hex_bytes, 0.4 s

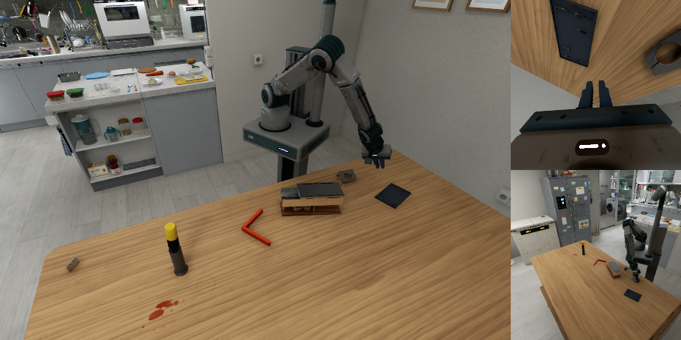R 550 692 971, 47 87 18, -79 32 52, 11. Base. Camera 811, -1 59 81, 100 2 0

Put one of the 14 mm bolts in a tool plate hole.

80D773921AFF7F8D7EE77800800800
